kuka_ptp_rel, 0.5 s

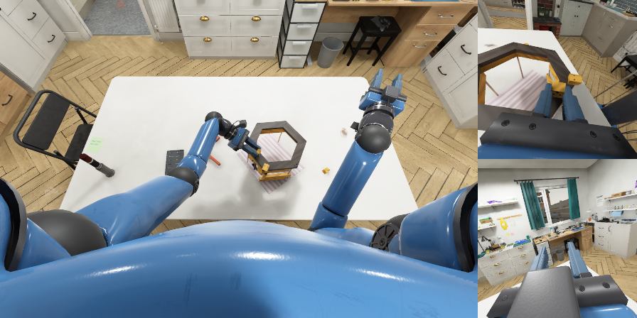R joints 25 0 130 0 -36 0, 557 -439 568, 90 -42 8, -42 -91 0, 40. L joints -13 28 52 59 -95 75, 495 -76 227, -36 -79 -49, -91 41 1, 24. Torso joints 831. Base. Head 0 64. Camera 93 -1 975, 44 0 -90, 0 -100 0

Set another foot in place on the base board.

R: PTP_REL {A1 0.04, A2 0.06, A3 -0.11, A4 0.07, A5 0.03, A6 -0.04}
L: PTP_REL {A1 -0.08, A2 0.35, A3 -1.18, A4 -0.05, A5 0.50, A6 -0.65}
L: GRIP(0.0)
